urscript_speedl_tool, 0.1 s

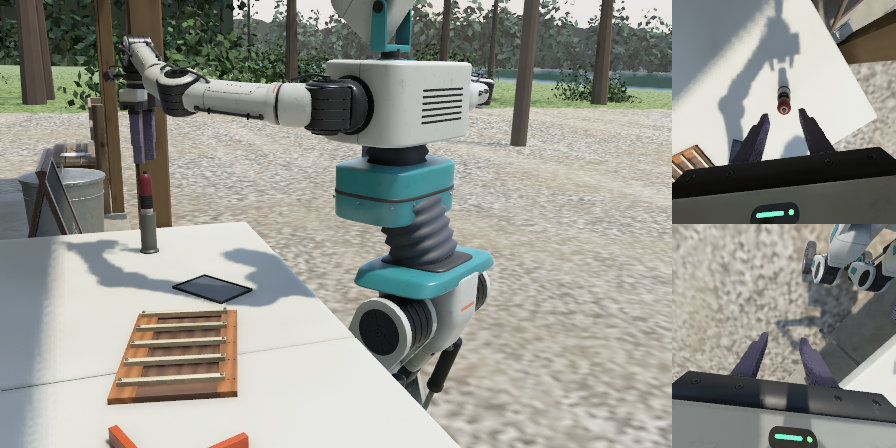R 118 319 1824, 0 100 0, -63 0 -78, 56. L -468 252 1533, 1 100 0, 15 0 99, 52. Base. Camera 1257, 1 26 97, 100 -2 0

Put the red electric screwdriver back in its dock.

halt
